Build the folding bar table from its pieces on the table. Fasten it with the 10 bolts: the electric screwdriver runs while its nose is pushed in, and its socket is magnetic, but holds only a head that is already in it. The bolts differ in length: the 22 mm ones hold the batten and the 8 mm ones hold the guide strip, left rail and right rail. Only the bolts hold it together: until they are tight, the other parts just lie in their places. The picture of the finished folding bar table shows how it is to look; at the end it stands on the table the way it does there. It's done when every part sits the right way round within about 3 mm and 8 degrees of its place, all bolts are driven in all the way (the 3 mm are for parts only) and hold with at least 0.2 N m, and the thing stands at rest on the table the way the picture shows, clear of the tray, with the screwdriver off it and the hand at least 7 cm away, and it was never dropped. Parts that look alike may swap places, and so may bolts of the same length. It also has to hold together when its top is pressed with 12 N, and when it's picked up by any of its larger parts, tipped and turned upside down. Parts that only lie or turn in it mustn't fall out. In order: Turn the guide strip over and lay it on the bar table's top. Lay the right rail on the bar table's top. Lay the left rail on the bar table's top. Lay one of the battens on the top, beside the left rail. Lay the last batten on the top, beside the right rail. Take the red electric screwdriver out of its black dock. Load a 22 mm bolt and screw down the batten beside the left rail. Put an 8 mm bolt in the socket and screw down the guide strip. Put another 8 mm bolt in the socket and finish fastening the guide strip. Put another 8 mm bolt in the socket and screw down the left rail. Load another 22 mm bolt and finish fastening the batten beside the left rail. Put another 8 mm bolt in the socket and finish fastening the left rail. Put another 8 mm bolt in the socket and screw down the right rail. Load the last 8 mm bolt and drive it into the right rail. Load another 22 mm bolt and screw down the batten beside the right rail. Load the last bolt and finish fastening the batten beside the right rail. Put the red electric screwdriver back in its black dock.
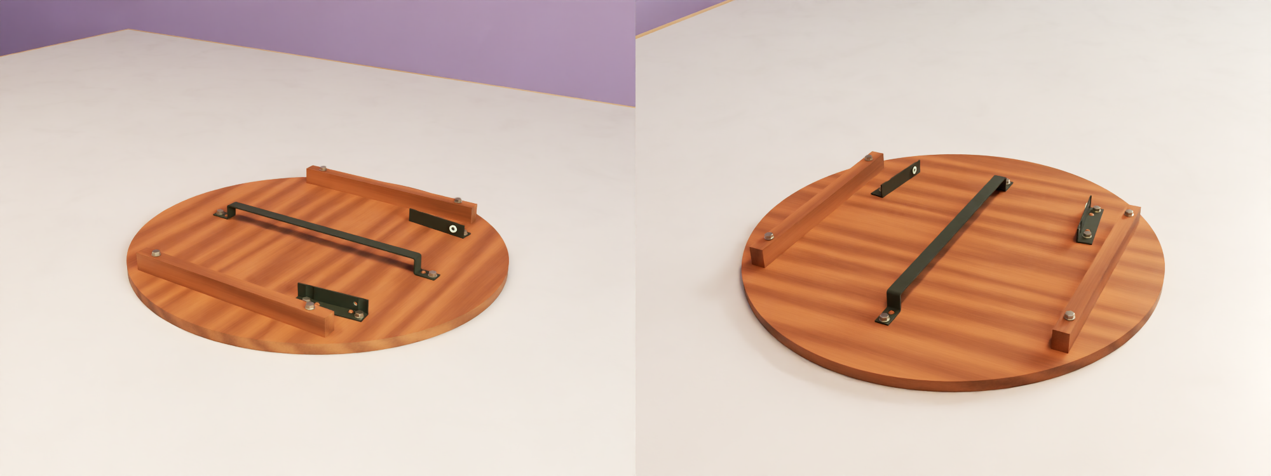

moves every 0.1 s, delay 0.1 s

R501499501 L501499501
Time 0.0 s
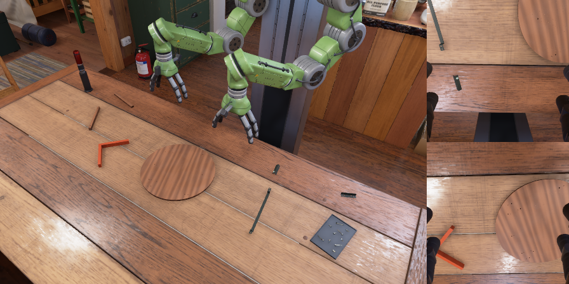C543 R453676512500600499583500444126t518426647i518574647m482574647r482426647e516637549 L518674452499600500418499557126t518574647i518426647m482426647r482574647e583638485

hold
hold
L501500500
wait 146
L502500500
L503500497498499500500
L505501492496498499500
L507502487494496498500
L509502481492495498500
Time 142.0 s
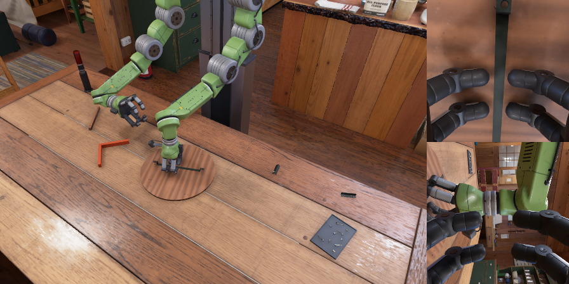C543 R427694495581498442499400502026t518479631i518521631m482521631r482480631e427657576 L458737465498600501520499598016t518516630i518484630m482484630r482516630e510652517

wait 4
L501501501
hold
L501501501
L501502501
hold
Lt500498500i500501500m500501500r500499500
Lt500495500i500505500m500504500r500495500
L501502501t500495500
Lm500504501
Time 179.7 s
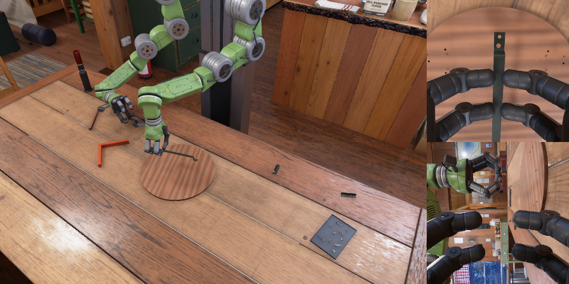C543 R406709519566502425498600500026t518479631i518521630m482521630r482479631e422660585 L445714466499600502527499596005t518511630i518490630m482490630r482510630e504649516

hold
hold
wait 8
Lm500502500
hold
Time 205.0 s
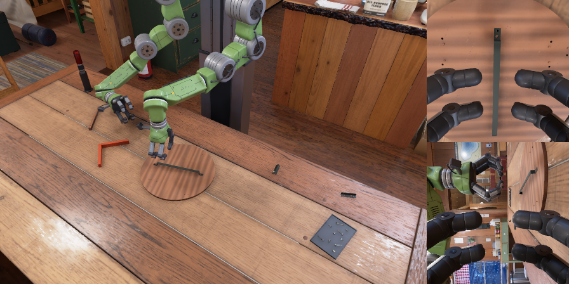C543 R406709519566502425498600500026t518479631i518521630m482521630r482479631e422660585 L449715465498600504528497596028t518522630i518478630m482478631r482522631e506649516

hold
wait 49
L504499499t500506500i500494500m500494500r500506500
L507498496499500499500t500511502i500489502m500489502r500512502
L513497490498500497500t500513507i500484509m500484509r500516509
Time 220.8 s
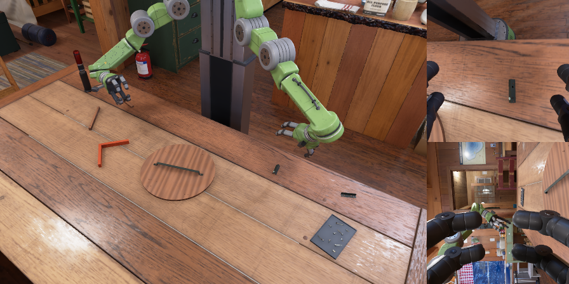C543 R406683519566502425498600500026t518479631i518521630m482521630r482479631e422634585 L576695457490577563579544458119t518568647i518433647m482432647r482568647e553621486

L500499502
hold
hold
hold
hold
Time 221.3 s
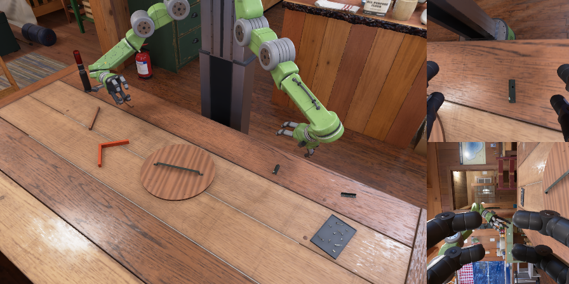C543 R406682519566502425498600500026t518479631i518521630m482521630r482479631e422634585 L577695457490577563579544458119t518568647i518433647m482432647r482568647e553621486

hold
L500500501t500496500i500503500m500502500r500497500
L498504501498499499500t500491500i500509500m500508500r500492500
L496510502494498499500t500489500i500512500m500511500r500489500
L493519503489498497500t500491500i500511500m500511500r500489500
L490527503484497496500t500494500i500512500m500511500r500489500
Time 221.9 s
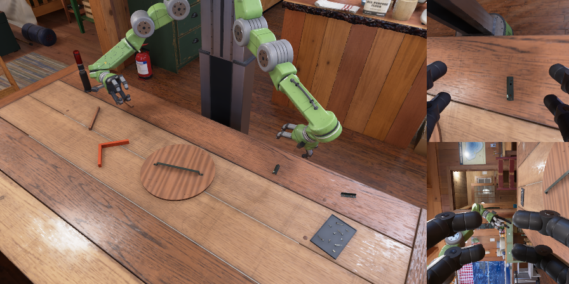C543 R406682519566502425497600500026t518479631i518521630m482521630r482479631e422634585 L575700457491582556581539456096t518556647i518444647m482443647r482557647e551626491

L486535503480496495500t500496500i500512500m500511500r500489500
L484539503478495494500t500495500i500512496m500511499r500489498
L483542504477495494500t500494500i500512491m500511494r500489493
L483542504476495494500t500492499i500513484m500512488r500488487
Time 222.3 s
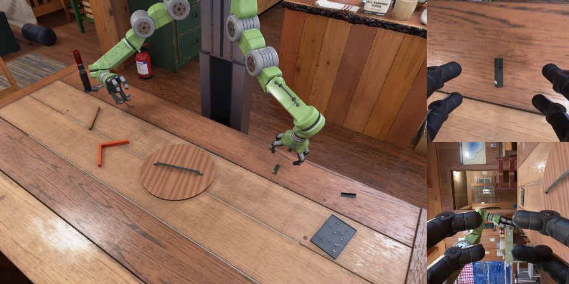C543 R406682519566502425498600500026t518479631i518521630m482521630r482479631e422634585 L569715457495595530586519453074t518550647i518460643m482457645r482542644e542641510

L485538504478496494500t500491496i500511488m500512485r500488486
L488532503482497495500t500491493i500510493m500510490r500489491
L491523502486497497500t500491489i500510498m500510495r500489496
L495515501491498498500t500488488i500506500m500510499r500490499
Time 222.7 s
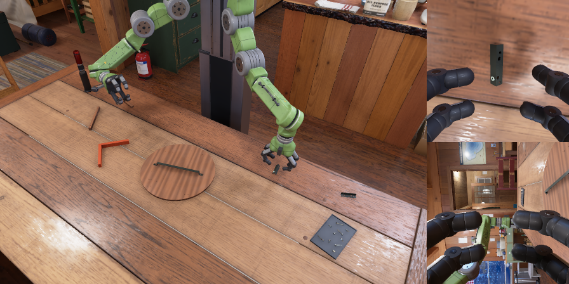C543 R406682519566502425498600500026t518479631i518521630m482521630r482479631e422634585 L564728458500600506589503455051t518539642i518472631m482470632r482529631e536648523

L498507501t500490491i500505500m500506499r500494499
L500502500498500500500t500492496i500504500m500505500r500496500
L500500501499500500500t500495499m500503500
L500500501t500495499r500498500
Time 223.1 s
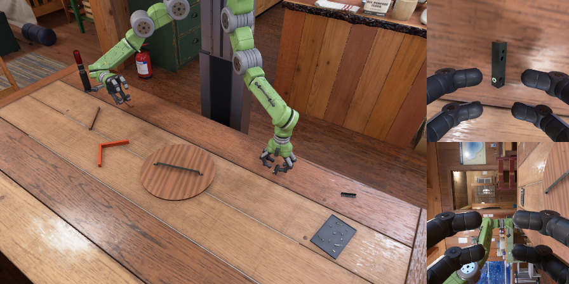C543 R406682519566502425498600500026t518479631i518521630m482521630r482479631e422634585 L563731458501600501590499456032t518527631i518479631m482478631r482521631e534650528

Lt500494500
Lt500496499i500503499m500503499r500497499
Lt500494497i500508496m500508496r500492496
Lt500499500i500499500m500499500r500501500
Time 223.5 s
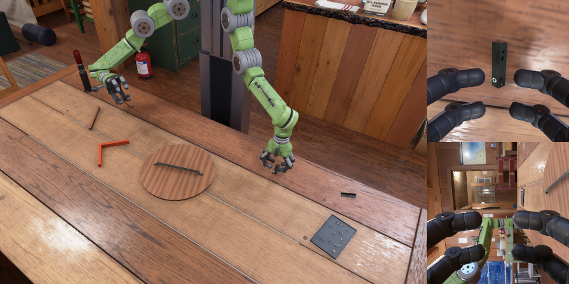C543 R406682519566502425498600500026t518479631i518521630m482521630r482479631e422634585 L563731458501600500590499456023t518521630i518481630m482481630r482519630e534650528

Lt500500501i500497501m500497501r500503501
Lr500504502
hold
hold
hold
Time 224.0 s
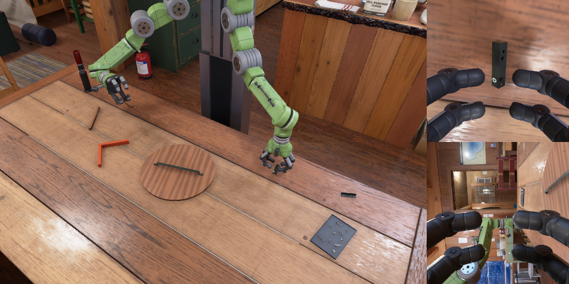C543 R406682519566502425498600500026t518479631i518521630m482521630r482479631e422634585 L563731458501600500590499456024t518520631i518480630m482480631r482520631e534650528

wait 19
L500501500
L499503498
L498507494
L497510491500500501500
L496512492
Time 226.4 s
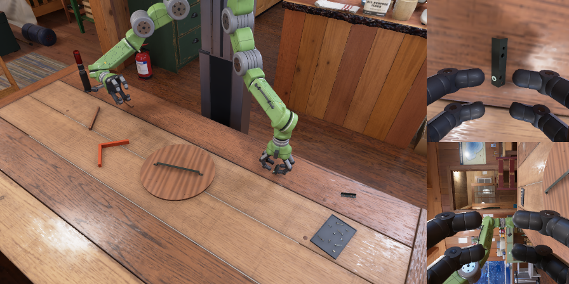C543 R406682519566502425498600500026t518479631i518521630m482521630r482479631e422634585 L563733456501600501590499456024t518520631i518480630m482480631r482520631e534650527

L497513493500500501500
L498511496
L500509499
L500506501
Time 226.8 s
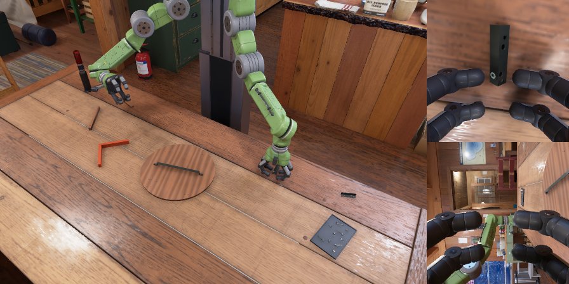C543 R406682519566502425498600500026t518479631i518521630m482521630r482479631e422634585 L561738453500600501590500456024t518520631i518480630m482480631r482520631e536651522

L501504501
hold
hold
L500501501
hold
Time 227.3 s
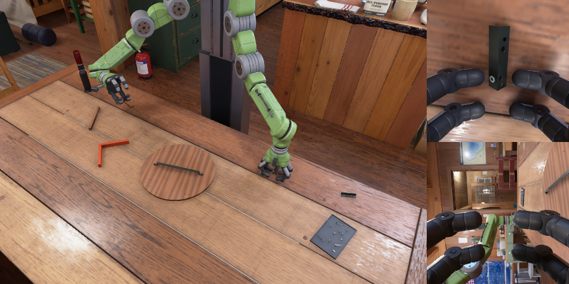C543 R406682519566502425498600500026t518479631i518521630m482521630r482479631e422634585 L561739453500600501590500456023t518520630i518480630m482480630r482519630e536651522

Lr500501500
hold
hold
Lr500501501
hold
hold
Lt500501501
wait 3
Lt500500501i500501500m500501500r500500501
Lt500495500i500505500m500505500r500495500
L500502501
L500502501i500505500m500505500r500495500
Lt500497500i500505500m500505500r500495500
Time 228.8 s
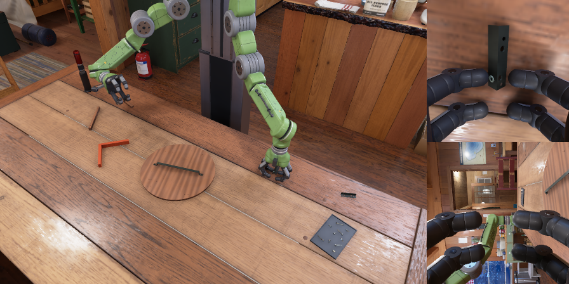C543 R406682519566502425498600500026t518479631i518521630m482521630r482479631e422634585 L562739453501600501590500456015t518516630i518484630m482484630r482516630e536651522

L500501502m500505500r500495500
Lt500497500i500504500m500505500r500495500
Lt500502500i500499500m500505500r500495500
Lm500505500r500495500
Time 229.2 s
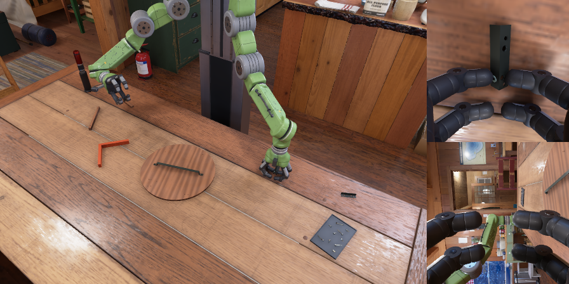C543 R406682519566502425498600500026t518479631i518521630m482521630r482479631e422634585 L562739453500600501590500456010t518514630i518488630m482490630r482511630e536651522

L500501501m500505500r500495500
Lr500496501
Lt500497500i500503499m500502499r500498499
Lt500495499i500505498m500503498r500497498
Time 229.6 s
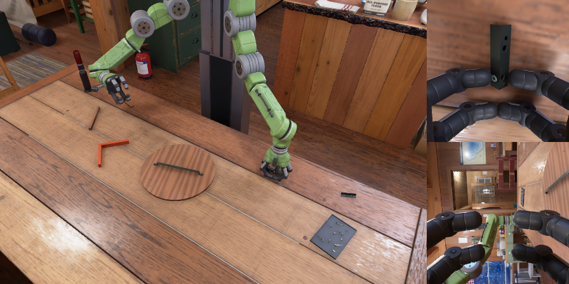C543 R406682519566502425498600500026t518479631i518521630m482521630r482479631e422634585 L562739453500600501590500456012t518515630i518487630m482493631r482507631e536651522

hold
Li500505499m500504498r500497498
Lt500497499
L500500502i500504499
L500499502
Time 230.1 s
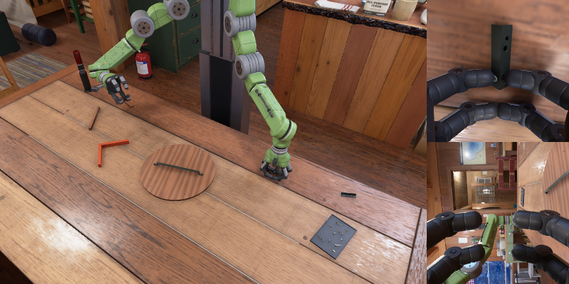C543 R406682519566502425498600500026t518479631i518521630m482521630r482479631e422634585 L561739453500600501590500456009t518514630i518489630m482494630r482506630e536651522

L500496501
L500493501
L501488501t500496498i500504499r500496498
L501483501
